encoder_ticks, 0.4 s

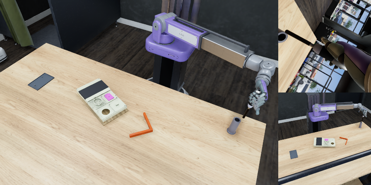R joints -67 95 267 -73 -71 -3, 554 651 254, 73 -62 -28, 64 77 -5, 0, tips 66 95 79, 21 42 86, 5 35 81, -11 33 77, -27 39 73. Torso joints 520. Base. Camera 1410 559 1021, -61 -35 -71, -50 87 1
1284,3134,267,1220,1239,2014,0,66,95,79,21,42,86,5,35,81,-11,33,77,-27,39,73,520,0,0,2048

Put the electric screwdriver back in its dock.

1299,3132,257,1225,1254,2015,0,64,96,80,21,41,80,5,35,76,-11,33,73,-27,39,72,520,0,0,2048
